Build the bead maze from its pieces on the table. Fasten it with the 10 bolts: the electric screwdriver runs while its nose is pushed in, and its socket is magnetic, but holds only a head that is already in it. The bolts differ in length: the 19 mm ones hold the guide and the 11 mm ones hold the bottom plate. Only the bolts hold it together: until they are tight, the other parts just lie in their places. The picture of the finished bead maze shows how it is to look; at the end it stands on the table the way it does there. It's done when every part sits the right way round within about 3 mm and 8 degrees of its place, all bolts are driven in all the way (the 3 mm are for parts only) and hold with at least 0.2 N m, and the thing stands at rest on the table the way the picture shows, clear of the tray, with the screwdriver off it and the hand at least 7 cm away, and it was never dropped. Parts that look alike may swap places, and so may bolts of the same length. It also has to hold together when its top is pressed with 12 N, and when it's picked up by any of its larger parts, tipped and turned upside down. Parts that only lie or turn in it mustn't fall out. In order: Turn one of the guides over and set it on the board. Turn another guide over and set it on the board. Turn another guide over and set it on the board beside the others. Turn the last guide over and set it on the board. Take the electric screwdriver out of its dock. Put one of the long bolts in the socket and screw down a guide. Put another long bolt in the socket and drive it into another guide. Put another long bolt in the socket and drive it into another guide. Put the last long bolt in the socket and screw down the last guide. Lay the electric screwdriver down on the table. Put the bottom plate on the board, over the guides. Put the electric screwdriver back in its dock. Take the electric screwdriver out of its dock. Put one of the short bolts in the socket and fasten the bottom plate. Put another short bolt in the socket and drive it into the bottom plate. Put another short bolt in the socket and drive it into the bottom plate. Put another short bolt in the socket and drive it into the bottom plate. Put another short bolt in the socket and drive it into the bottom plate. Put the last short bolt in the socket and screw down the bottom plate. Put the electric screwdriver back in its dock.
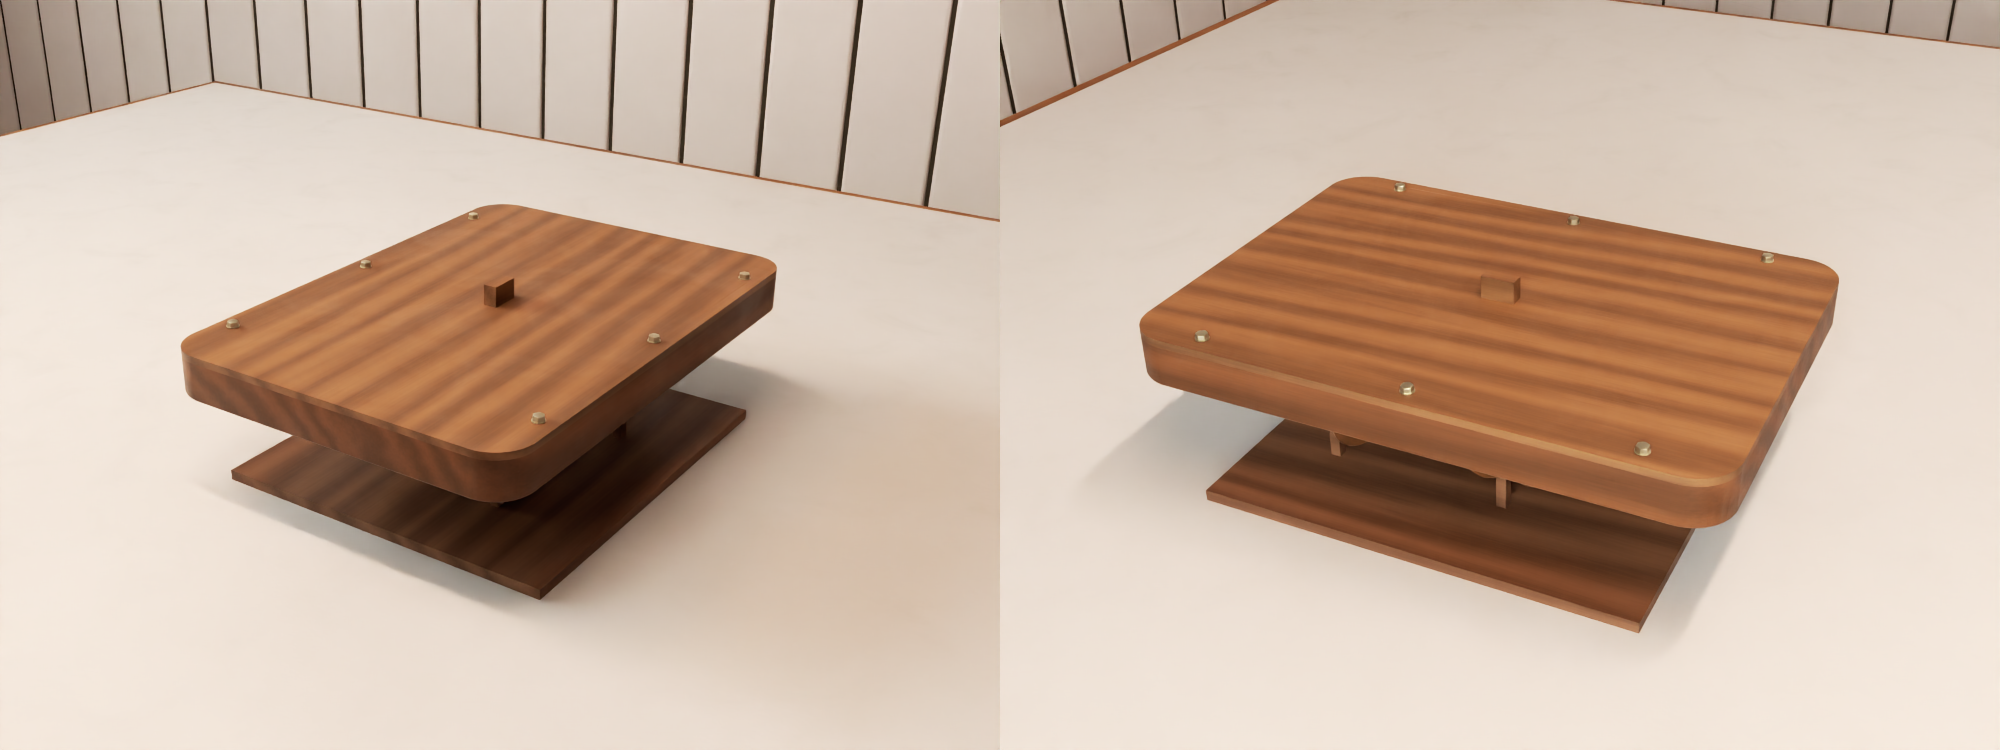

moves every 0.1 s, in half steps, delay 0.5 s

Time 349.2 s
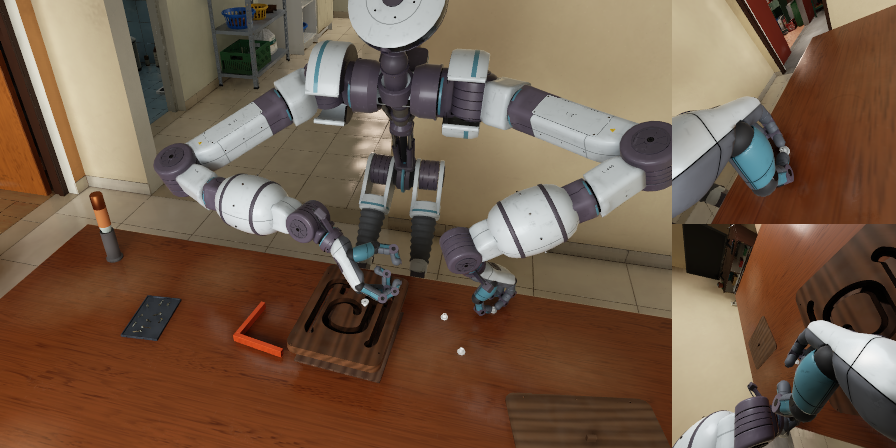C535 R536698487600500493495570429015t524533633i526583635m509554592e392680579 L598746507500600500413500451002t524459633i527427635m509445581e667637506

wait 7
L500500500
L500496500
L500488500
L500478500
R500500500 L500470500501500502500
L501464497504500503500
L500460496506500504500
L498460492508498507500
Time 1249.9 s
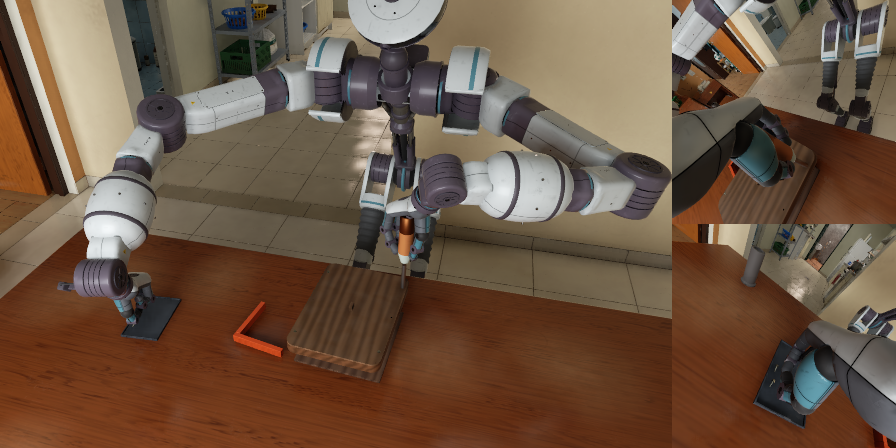C535 R374740498500600500517500599000t524550633i528566635m509555583e389642570 L540693503500600492562494422025t522466653i533421654m509421654e660653503

R513510498 L425448505502498504500
R514508498 L410450507
R514502498 L408450511e416474458
R513496498i500499500 L408450515499500503500
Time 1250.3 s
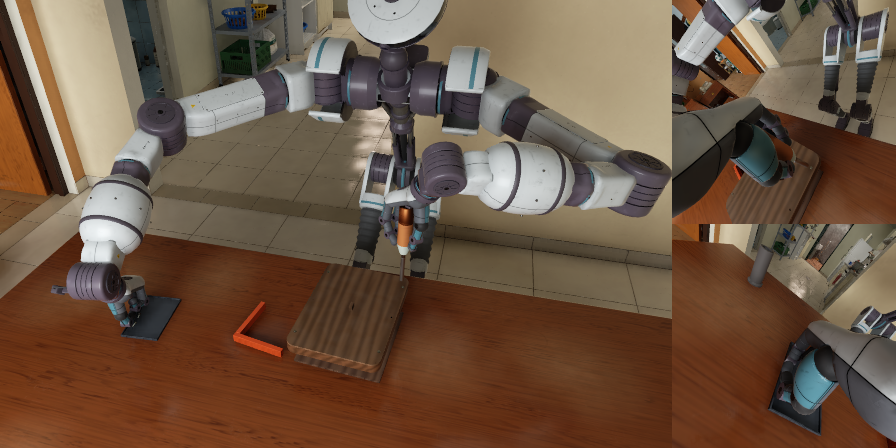C535 R371743499500600500517500599000t524550633i528566635m509555583e389644570 L538685503500600492562494422025t522466653i533421654m509421654e658650501

R508490498 L408450522
R503488501 L408452526501498502500
R498488501 L409450528
L410450530
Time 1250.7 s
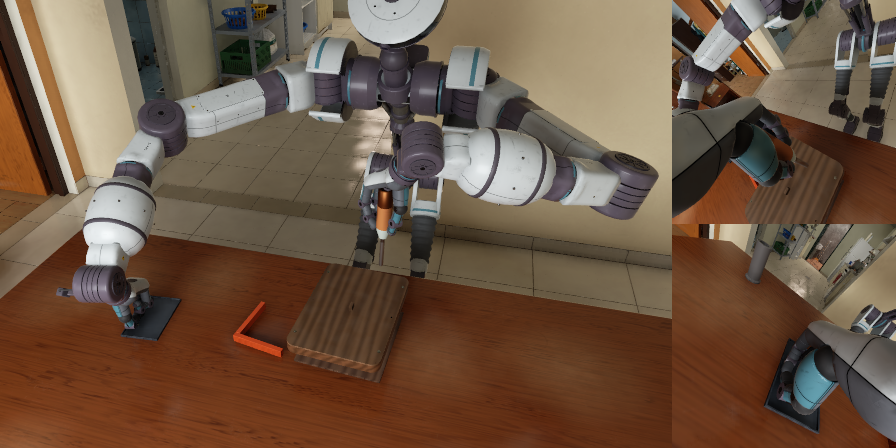C535 R373745499500600500517500599000t524551633i528564634m509555583e389645570 L524674504499600494563496422025t522466653i533421654m509420654e645647494

L410452534
L413452540
L415452541500498500500t502475492
L419454543499498498500
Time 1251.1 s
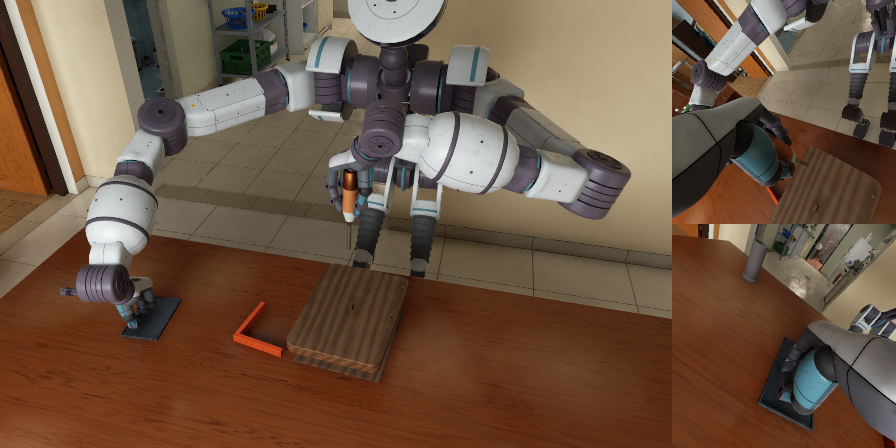C535 R375743499500600500517500599000t524551633i528565634m509555583e389644570 L505664508498600494563496423025t522466653i533421654m509420654e626641486

L425460543
L439472536497500499500
L458484527
L476496516
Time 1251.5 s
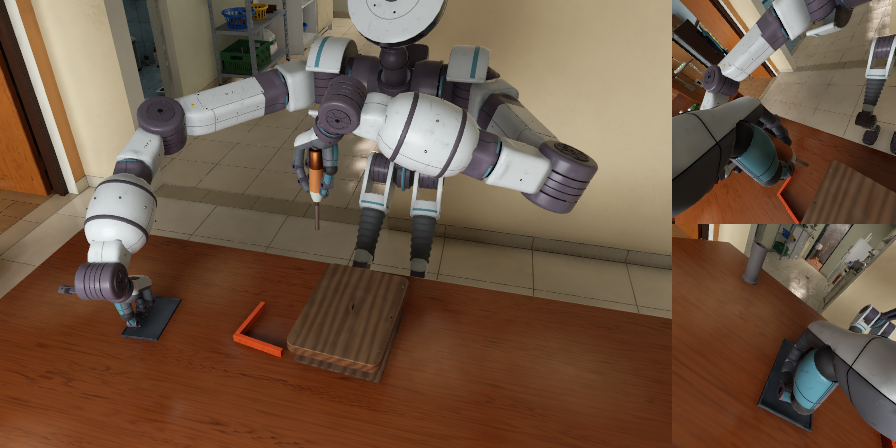C535 R375743499500600500517500599000t524551633i528565634m509555583e389644570 L487655514498600494564496423025t522466653i533421654m509420654e606634482

L492502506
hold
L500500500
hold
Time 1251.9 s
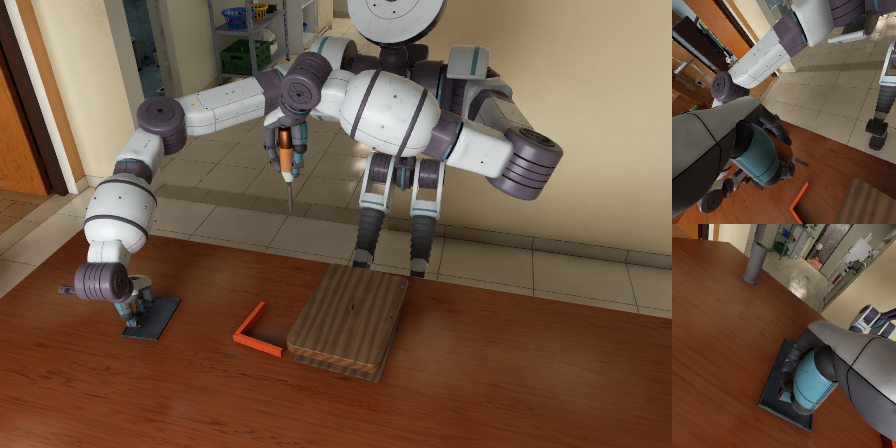C535 R375743499500600500517500599000t524551633i528565634m509555583e389644570 L471647523500600493564495423025t522466653i533421654m509420654e589626482

hold
hold
hold
R500498500
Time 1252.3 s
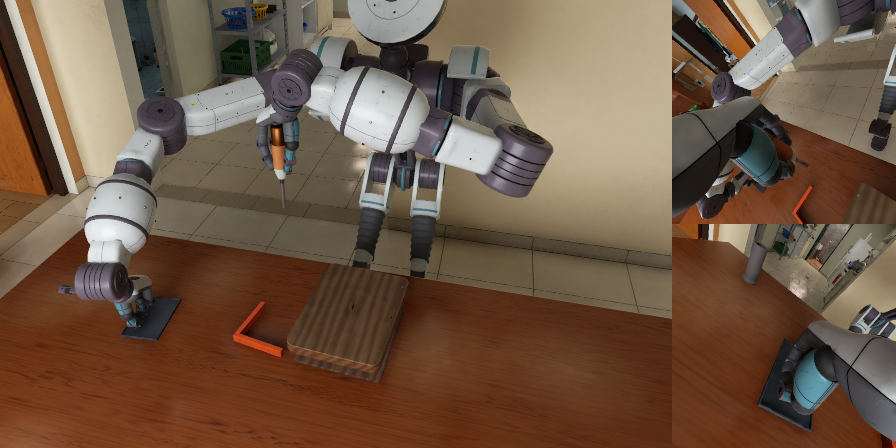C535 R375743499500600500517500599000t524551633i528565634m509555583e389644570 L468647525500600493564494424025t522466653i533421654m509420654e586625482

R500492500500498500500
R501486502499492498500
R502482504498480496500t500499499i500502500m500500503
R503482505498464496500t500495500i499506501m500501505
R506486508497450495500t500493501i499508501m500500505
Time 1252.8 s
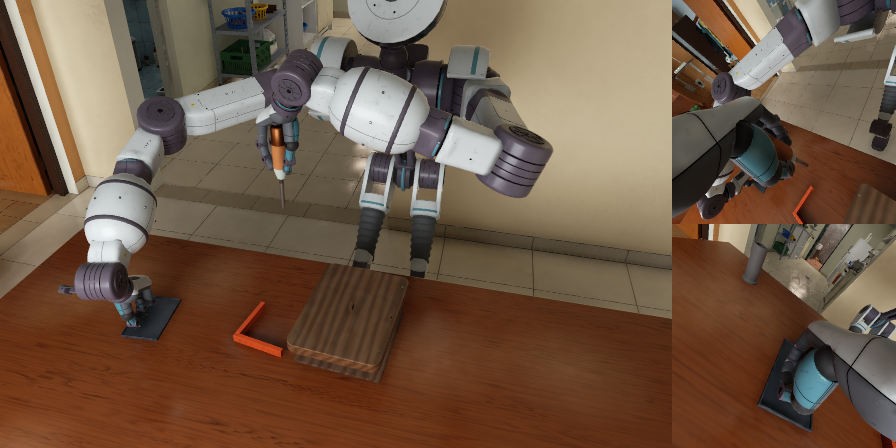C535 R375743499500600500517500599000t524551633i528565634m509555583e389644570 L468647525500600493564495423025t522466653i533421654m509420654e585626482

R509494509497438493500
R509498509495432494500t500497500m500500503e483474530
R508498507496430495500t500499500m500500503
R510498506496430500500
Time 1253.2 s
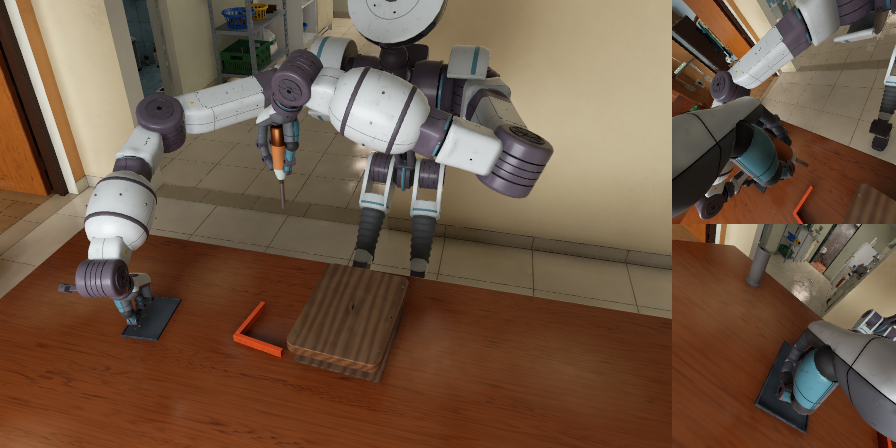C535 R375741499501600499510501599000t524550633i528565635m509554583e388642572 L468647524500600493564495423025t522466653i533421654m509420654e586626482

R511500508496430502500m500500502
R513500505497430504500m500500502
R513500505498432505500
R513500505497438508500e487482533
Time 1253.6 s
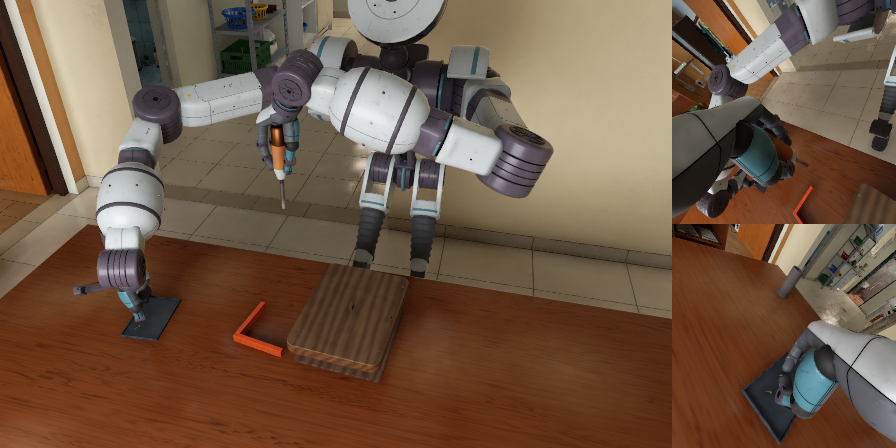C535 R376739500506600498470504595000t524544634i527573636m509554589e385638577 L468647524500600493564495423025t522466653i533421654m509420654e586626482

R510500506497448508500
R508498503499464507500
R505500502498478505500
hold
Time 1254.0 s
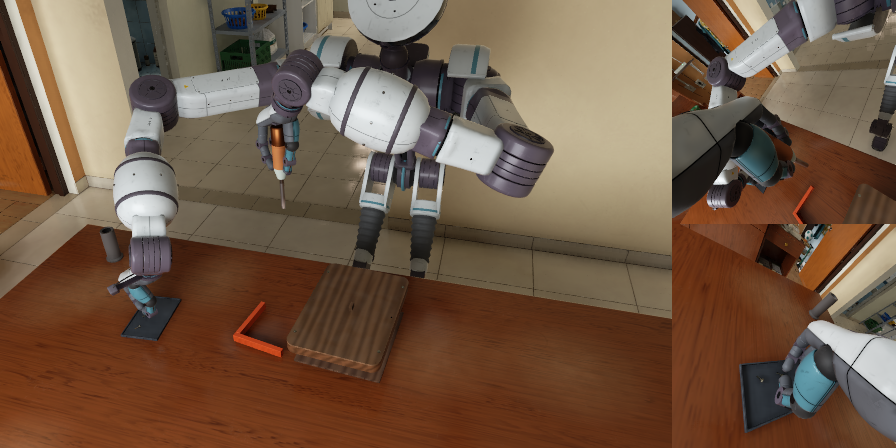C535 R378739502507600499427505569000t524543633i527573636m509554592e382634584 L468647525500600493564495423025t522466653i533421654m509420654e586625482

hold
R500500500500500500500
hold
hold
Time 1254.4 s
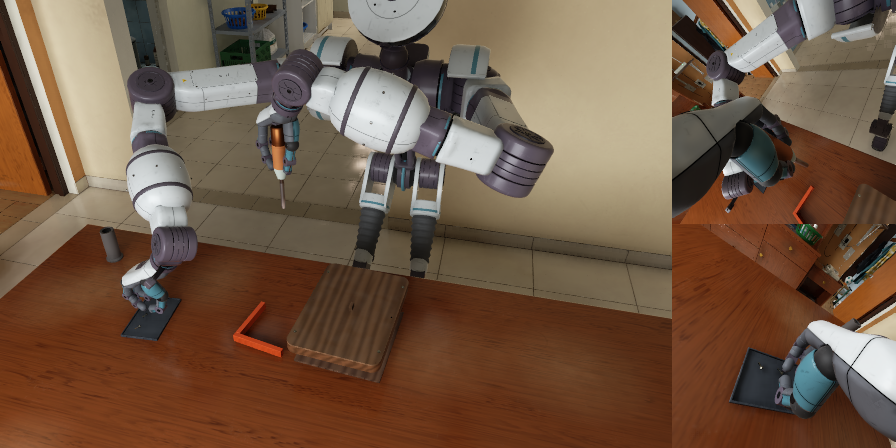C535 R380739503502600501407501537000t524543633i527573636m509554593e379631590 L468647525500600493564495423025t522466653i533421654m509420654e586625482

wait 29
Lm499511496
hold
hold
hold
hold
hold
hold
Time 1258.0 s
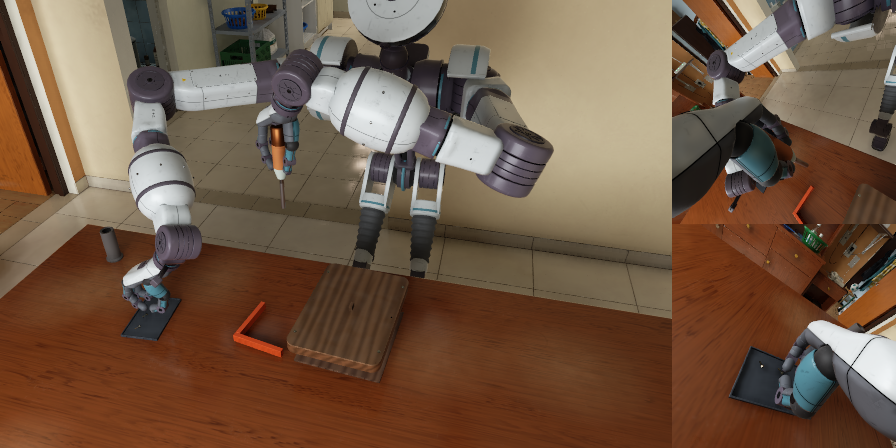C535 R381739503500600500406500533000t524543633i527573636m509554593e379631591 L468647525500600493564495423025t522466653i533421654m509420654e586625482

hold
hold
hold
hold
hold
Lt501475492
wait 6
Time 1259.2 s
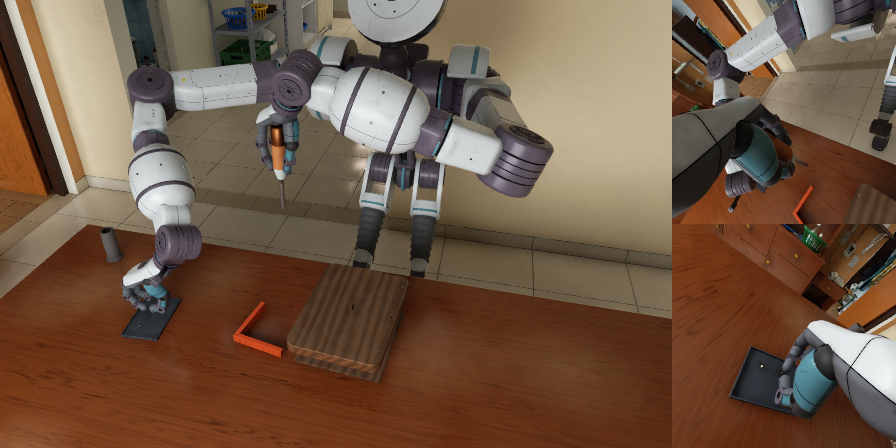C535 R381739503500600500406500533000t524543633i527573636m509554593e379631591 L468647525500600493564495423025t521466653i533421654m508421654e586625482

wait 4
R500500500500502500500
R495502494500510500500
R490504485500522500500
R484508472500540500500
R479512466500552500500
R478516464500554500500e530520432
R480516467500546500500 Le502494499
R486514480501530502500
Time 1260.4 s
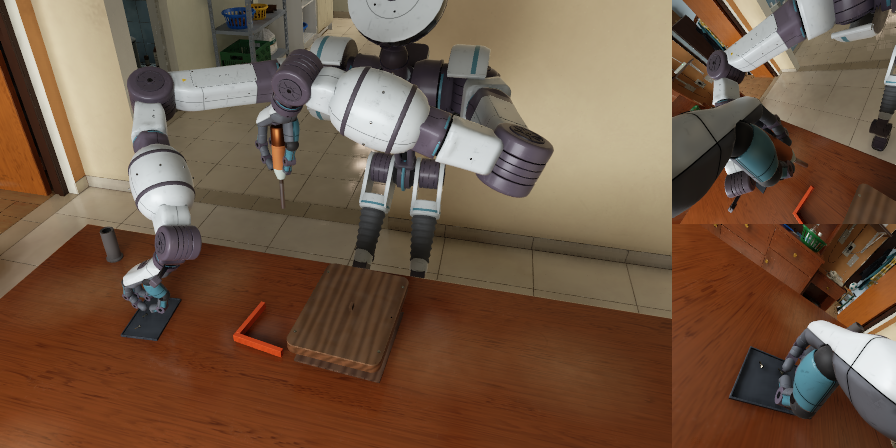C535 R380739502500600500406500535000t524543633i527573636m509554593e379631590 L468647525500600493564495423025t521466653i533421654m508421654e586625482

R493514490500516500500e513510476
R496508497500506500500
R500508500
hold
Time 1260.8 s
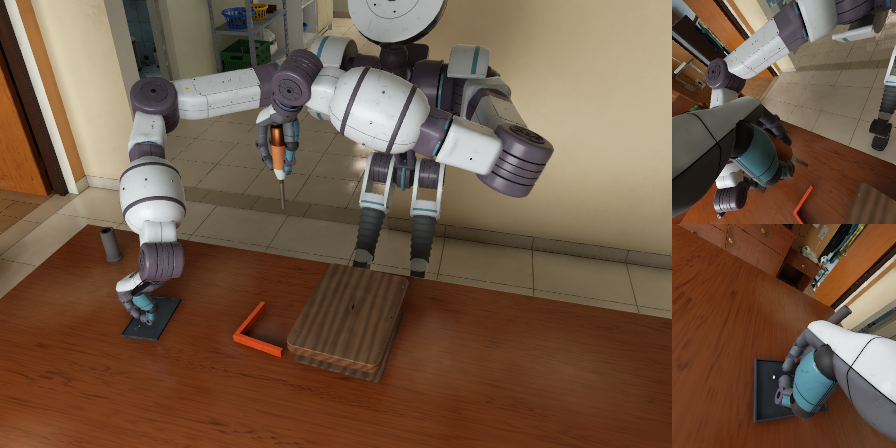C535 R376741496501600499423501563000t524544633i527573636m509554593e384635579 L468647524500600493564494424025t521466653i533421654m508421654e586625482

hold
hold
hold
hold
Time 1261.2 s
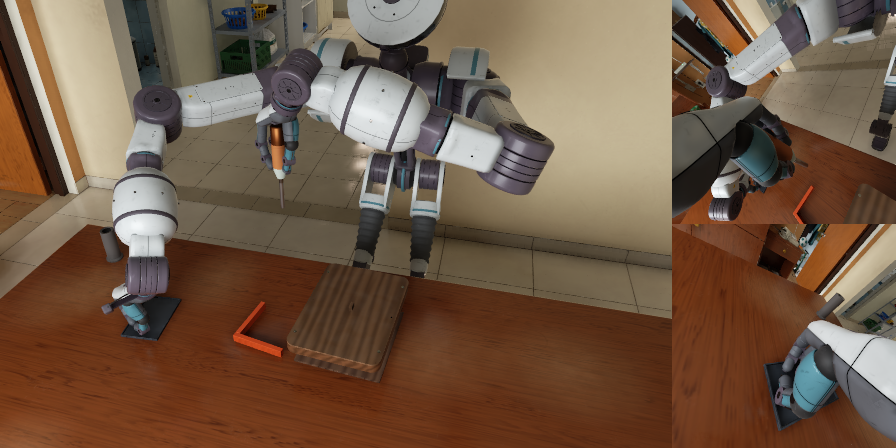C535 R374744493501600500433501574000t524544633i527573636m509554593e387637573 L468647525500600493564495423025t521466653i533421654m508421654e586624482

R500500500
hold
R500502500
R500502500
R500502500
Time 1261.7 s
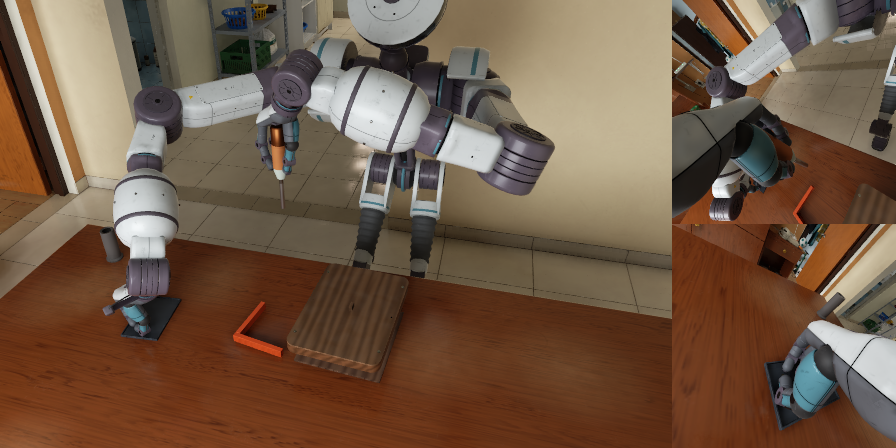C535 R375745493501600500433500574000t524544633i527573636m509554593e387638573 L468647525500600493564495423025t521466653i533421654m508421654e586624482

hold
Rt500504500i500496500
Rt500505500i500495500
Rt500505500
Rt500504500i501495500
Rt500504500
Rt500501499i500498499
Rt501504498i501496498m500500497
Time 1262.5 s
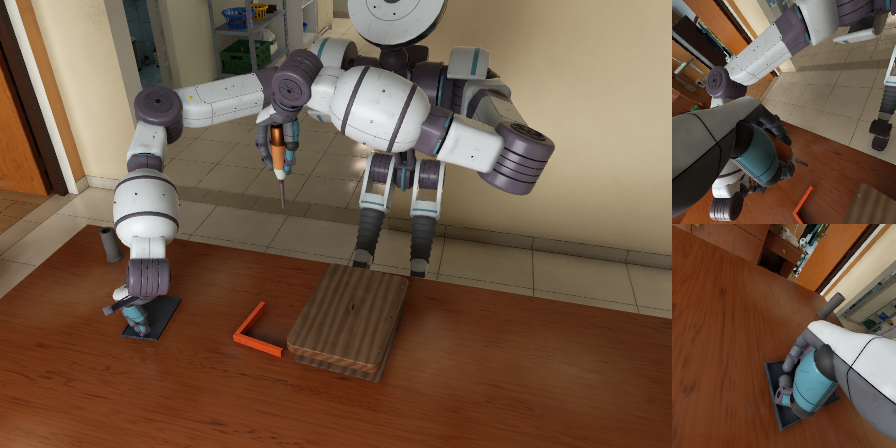C535 R374745493500600500433500574000t524545633i527571635m509554593e387638573 L468647525500600493564495423025t521466653i533421654m508421654e586624482

Rm500499496
hold
Rm500500496
Rt500503498i500497499m500500496
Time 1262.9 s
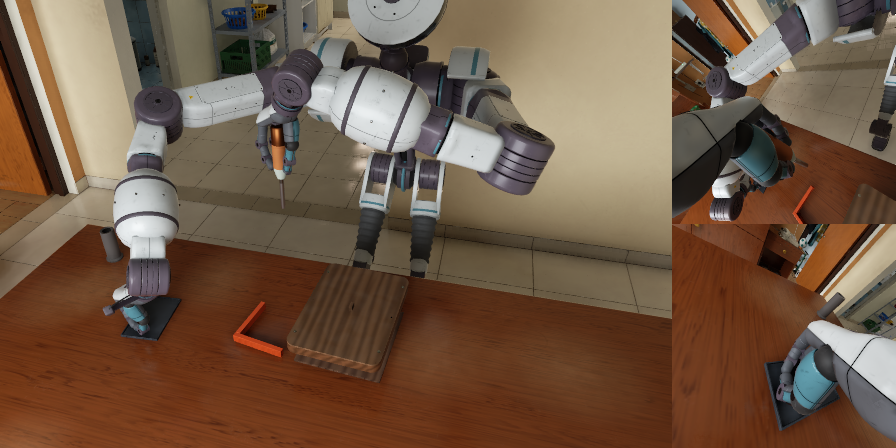C535 R374745493500600500433500574000t524550634i528566636m509554593e387638573 L468647525500600493564495423025t521466653i533421654m508421654e586624482

R500500500t500504498m500500496
R500492500t500503498m500500496
R500482500m500500496
R500472500
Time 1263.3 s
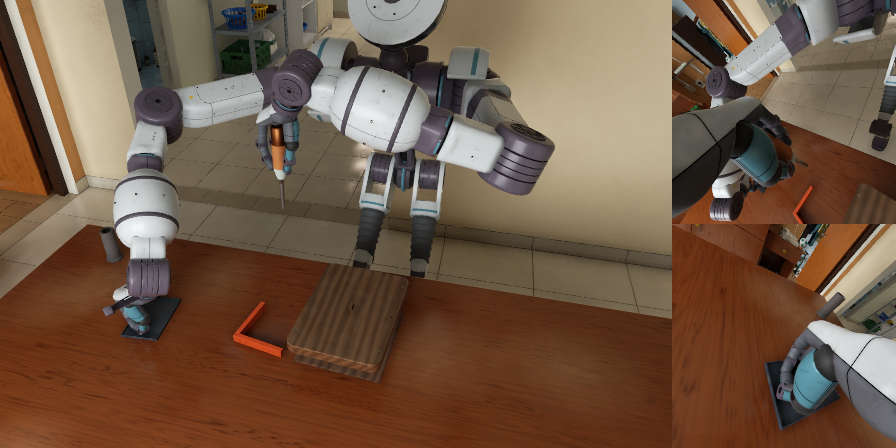C535 R375745493500600500433500574000t525551633i528565634m509554589e387638573 L468647525500600493564495423025t521466653i533421654m508421654e586624482

R501470502i500498499m500501498
Rt500503499
R500494500
hold
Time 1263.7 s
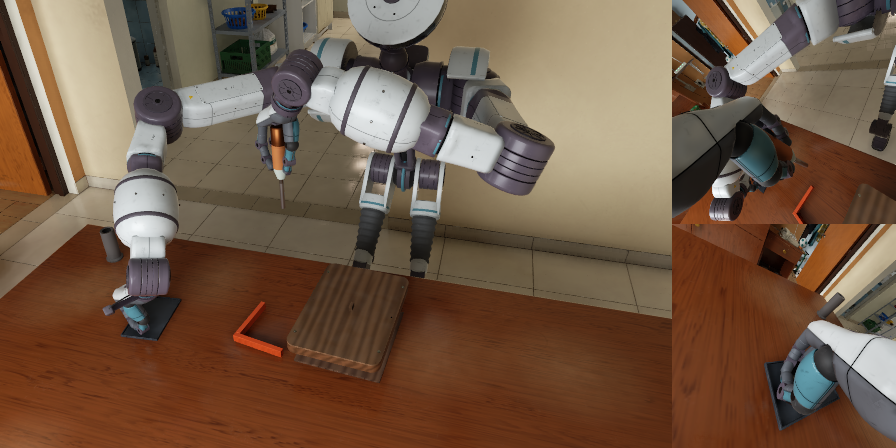C535 R374744493501600500433500574000t524551633i528564635m509554584e387638573 L468647524500600493564495423025t521466653i533421654m508421654e586624482

Rm500500501
hold
hold
Rm500500501
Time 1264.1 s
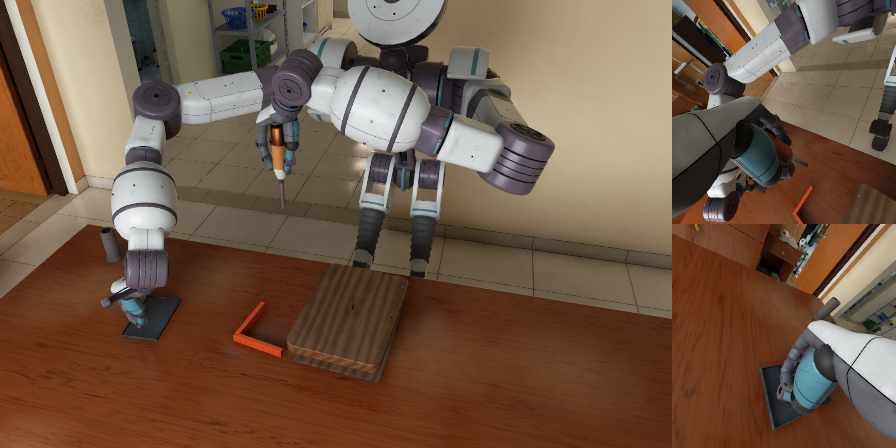C535 R375739493501600500433501574000t524551633i528564635m509555581e386635574 L468647525500600493564495423025t521466653i533421654m508421654e586624482

hold
Rm500500501
hold
hold
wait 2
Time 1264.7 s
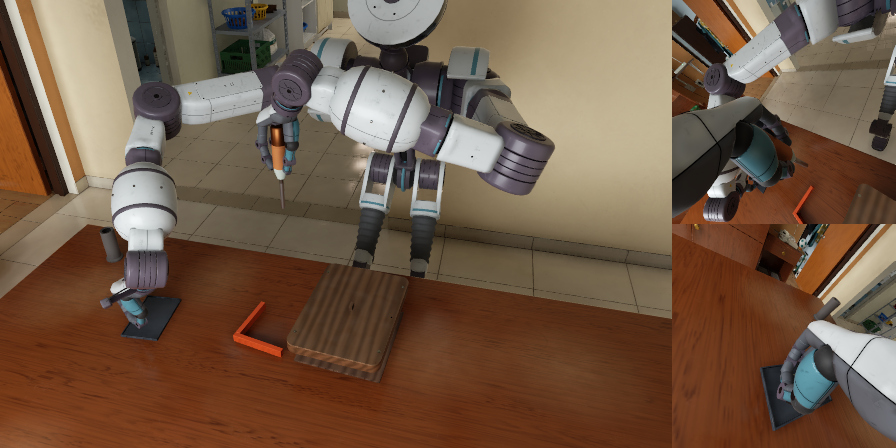C535 R374740493501600500433500574000t524551633i528564635m509555582e386636574 L468647525500600493564495423025t521466653i533421654m508421654e586624482

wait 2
R507498505t500501499i500499500m500500501
R521496516t500498499i499503500m500500503
R532494525t500494500i499507501m500501505
R535492527t500493500i499508500m500501506
R528494522m500502504
R517496512m500500503
Rm500500502
hold
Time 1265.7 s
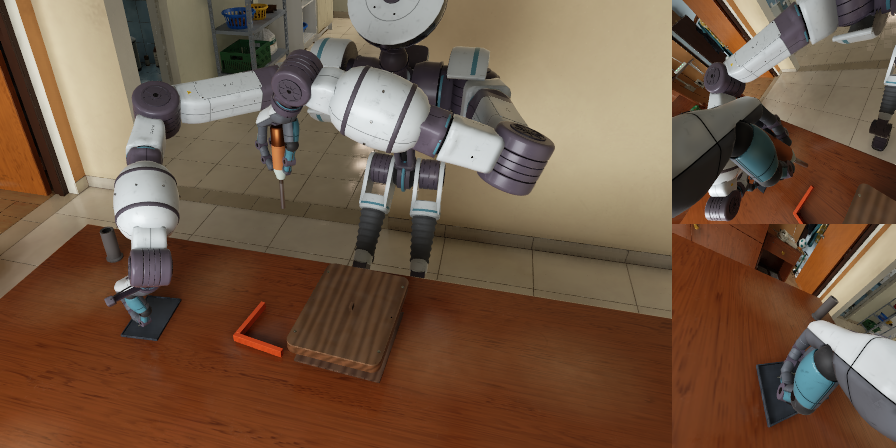C535 R377739495500600500433500574000t524550633i528566635m509555585e386635575 L468647524500600493564495423025t521466653i533421654m508421654e586624482

Rm500499502
hold
hold
Rm500499501
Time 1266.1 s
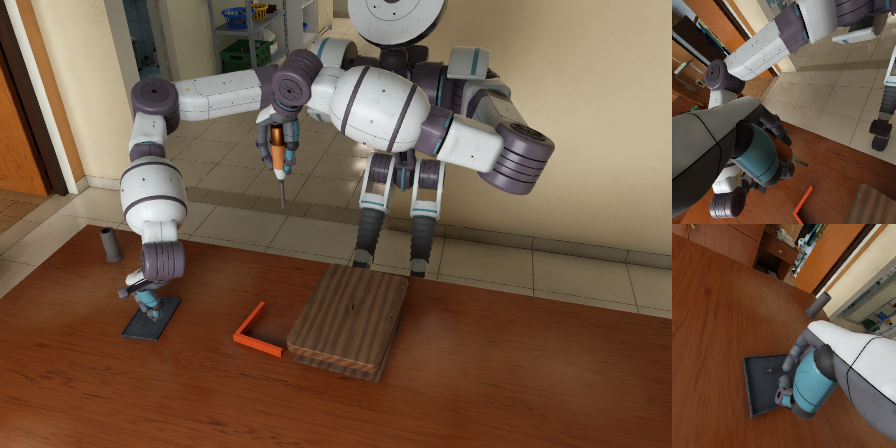C535 R382738499500600500433500574000t524544633i527573635m509556590e384634578 L468647525500600493564495423025t521466653i533421654m508421654e586624482

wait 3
R501500506500498500500
R505500524501490497500
R509500542501484497500
R511500550500482500500
R509500547499486503500e482488542
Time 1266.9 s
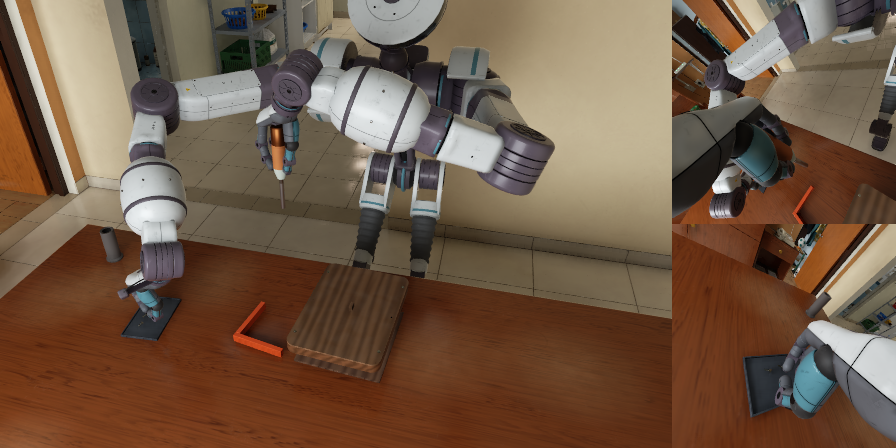C535 R382738499501600500433500574000t524543633i527573635m509554593e384634578 L468647525500600493564495423025t521466653i533421654m508421654e586624482

R505500529
hold
R501498497500500500500
hold
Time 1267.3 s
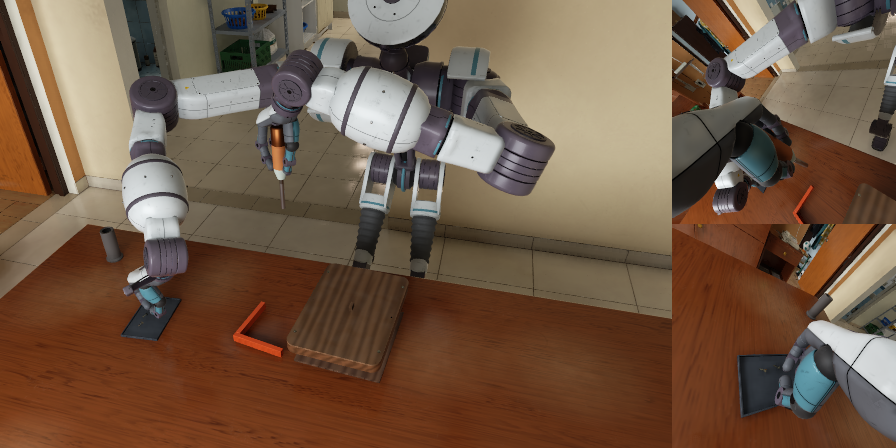C535 R383738503502600500429501570000t524543633i527573635m509554593e382634583 L468647524500600493564495423025t521466653i533421654m508421654e586624482

hold
L501498502
hold
hold
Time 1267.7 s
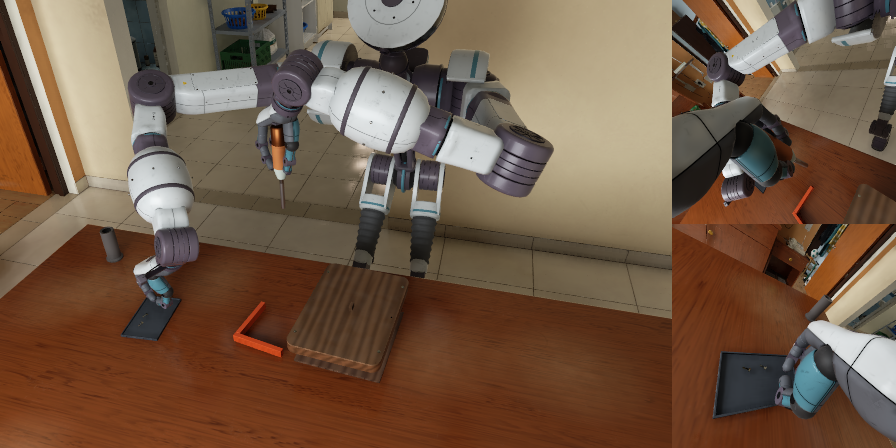C535 R384738509500600500424500565000t524543633i527573635m509554593e380632589 L468647525500600493564495424025t521466653i533421654m508421654e586625482

hold
Lt501476492
hold
R495500498500504500500
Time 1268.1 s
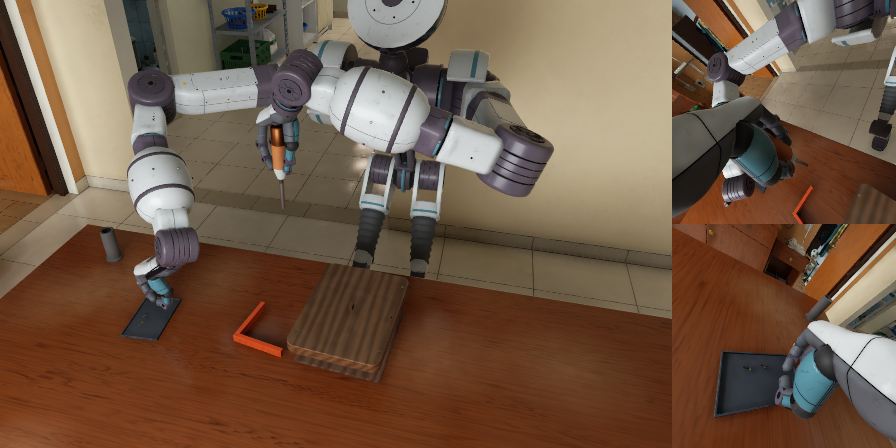C535 R384738509500600500424500565000t524543633i527573635m509554593e380632588 L468647525500600493564495423025t521466653i533421654m508421654e586625482

R489502492500510500500
R479508484500522500500
R471514476500530500500
R470516474500532500500
R473518480500528500500
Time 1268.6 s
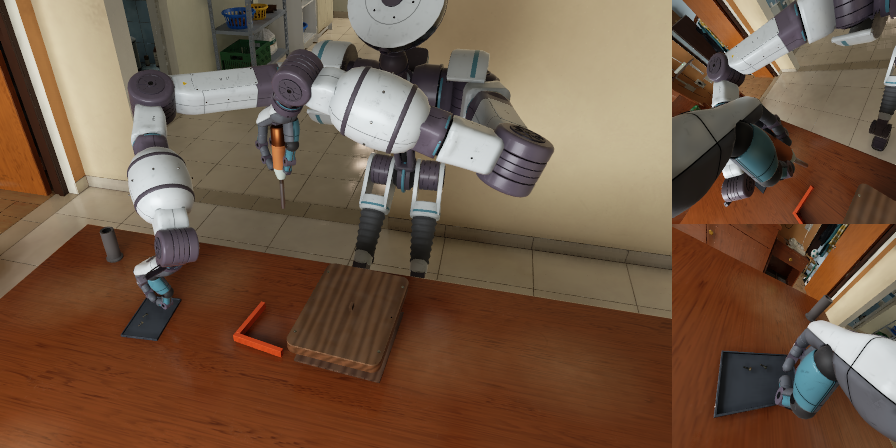C535 R384738509500600500424500565000t524543633i527573635m509554593e380632588 L468647525500600493564495423025t521466652i533421654m508421654e586625482

R482516486500520500500
R491514495
R498510496
R500508500
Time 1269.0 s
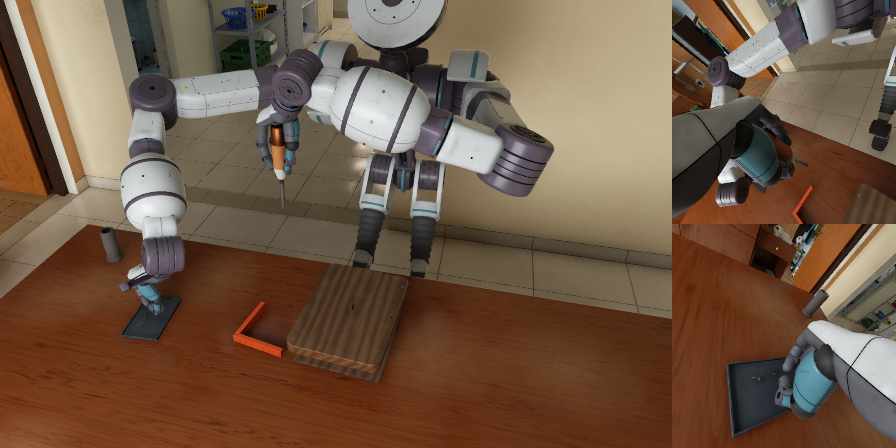C535 R380740505500600500436500577000t524543633i527573635m509554593e381634584 L468647525500600493564494424025t521466652i533421654m508421654e586625482

hold
R501502502
hold
R500500500500502500500
